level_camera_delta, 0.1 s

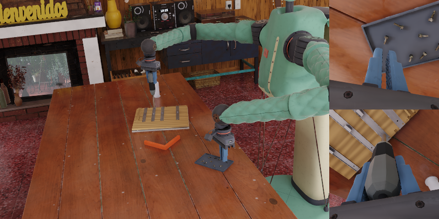R -131 704 2091, 0 100 0, -83 0 56, 34. L 190 856 1420, 0 100 0, -38 0 92, 8. Camera 1659, -3 39 92, 100 8 0

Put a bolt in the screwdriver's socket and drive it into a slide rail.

R500504500500500500466 L500500500500500500501
